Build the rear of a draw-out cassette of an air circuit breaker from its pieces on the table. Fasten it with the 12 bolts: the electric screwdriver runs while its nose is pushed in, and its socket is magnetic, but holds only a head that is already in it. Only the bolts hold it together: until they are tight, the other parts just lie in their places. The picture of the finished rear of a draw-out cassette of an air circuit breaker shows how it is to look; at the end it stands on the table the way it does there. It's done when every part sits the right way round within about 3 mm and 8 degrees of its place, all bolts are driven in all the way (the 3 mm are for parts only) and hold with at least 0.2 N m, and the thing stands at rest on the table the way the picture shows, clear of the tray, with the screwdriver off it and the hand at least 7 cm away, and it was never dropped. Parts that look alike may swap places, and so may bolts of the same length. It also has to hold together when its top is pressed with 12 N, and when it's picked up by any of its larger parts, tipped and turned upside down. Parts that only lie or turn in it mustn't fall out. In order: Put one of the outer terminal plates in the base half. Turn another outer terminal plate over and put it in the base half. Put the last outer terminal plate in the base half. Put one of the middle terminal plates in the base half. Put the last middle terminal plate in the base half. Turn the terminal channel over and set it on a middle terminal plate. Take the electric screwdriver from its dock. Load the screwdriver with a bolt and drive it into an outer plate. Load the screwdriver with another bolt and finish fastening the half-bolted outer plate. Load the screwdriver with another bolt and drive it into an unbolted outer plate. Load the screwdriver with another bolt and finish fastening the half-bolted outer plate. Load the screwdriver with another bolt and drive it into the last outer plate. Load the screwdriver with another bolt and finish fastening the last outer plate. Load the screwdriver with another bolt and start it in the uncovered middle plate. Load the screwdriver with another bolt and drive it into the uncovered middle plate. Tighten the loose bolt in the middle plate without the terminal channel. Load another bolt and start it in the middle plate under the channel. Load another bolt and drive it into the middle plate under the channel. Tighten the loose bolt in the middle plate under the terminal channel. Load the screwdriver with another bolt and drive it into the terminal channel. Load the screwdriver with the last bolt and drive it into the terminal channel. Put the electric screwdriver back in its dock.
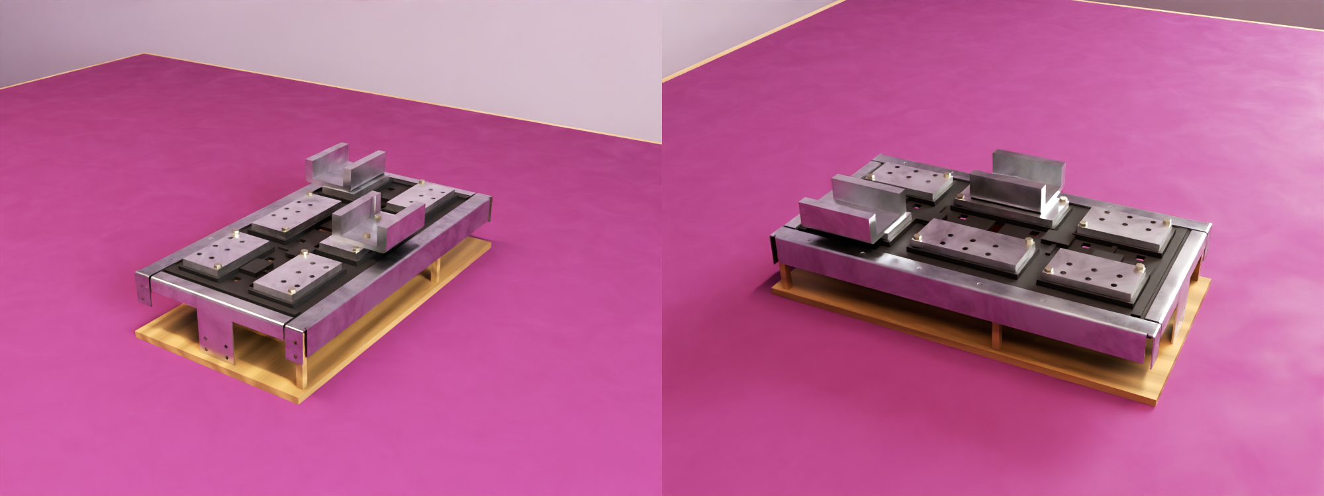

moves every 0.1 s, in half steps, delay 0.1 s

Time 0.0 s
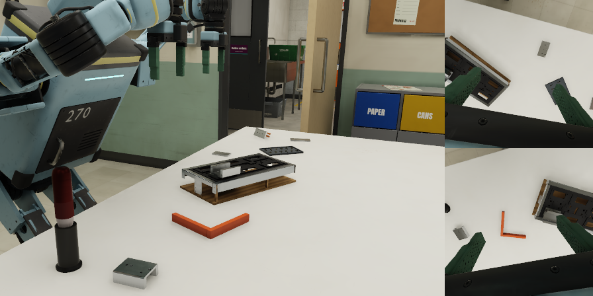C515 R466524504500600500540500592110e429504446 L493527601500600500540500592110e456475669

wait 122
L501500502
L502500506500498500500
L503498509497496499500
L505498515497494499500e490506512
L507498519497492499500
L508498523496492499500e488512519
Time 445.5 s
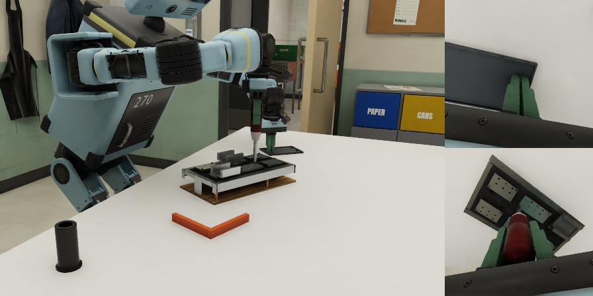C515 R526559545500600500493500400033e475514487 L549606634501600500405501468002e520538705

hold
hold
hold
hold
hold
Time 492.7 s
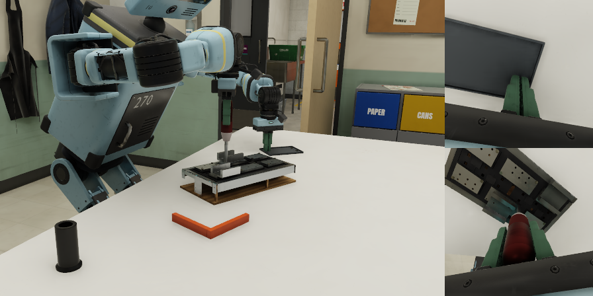C515 R504559541500600500493500400033e465514475 L546606641501600500405500467002e515536710

hold
R500502500
hold
hold
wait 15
R500500500 L502500499
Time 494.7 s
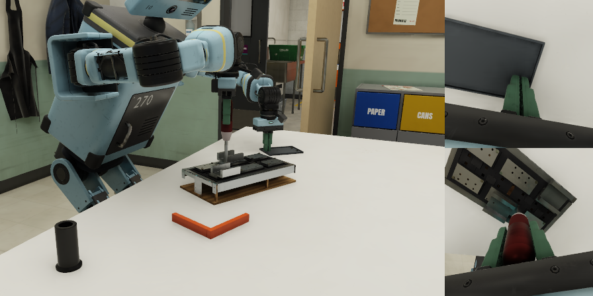C515 R504559541500600500493500400033e465513475 L546606641501600500405500467002e515536710

R500494500 L500494500
R500484500 L500482500500498500500
R500470500 L500472500499494503500
R501458502 L500466500498486505500
R503452501 L503464497496478508500
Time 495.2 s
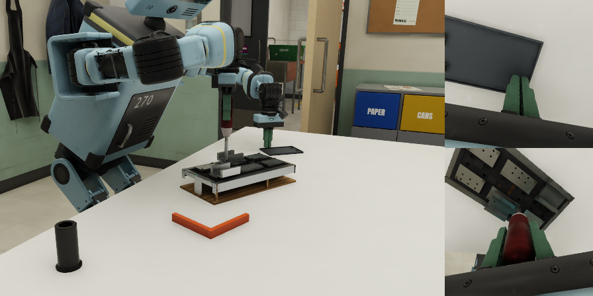C515 R504555541500600500493500400033e465512475 L546602641499600499407499464002e515535711

R510450505504500499500 L508464493496472508500
R523450511508500497500 L509468490495468510500
R542452521513500493500 L512472487496466512500
R560454532518500491500 L519476487496464512500
R575462539522500490500e525494527 L522480486496464512500
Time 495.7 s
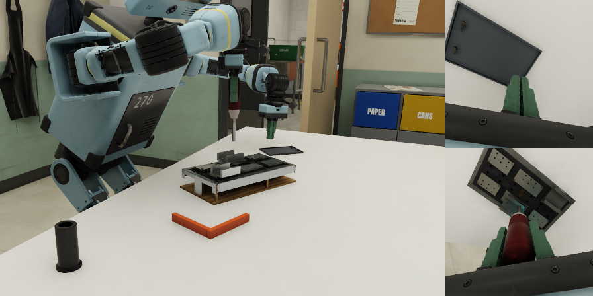C515 R511542544503600507494507400033e466507478 L549593639491599494421489439002e516533710

R587470547525500487500 L520482484498464513500
R595478551527500486500 L519482483498464513500
R597482550528500488500 L522484484498464513500
R597482552527500486500 L526484482500466513500
R598486554527502486500 L524484483501466515500
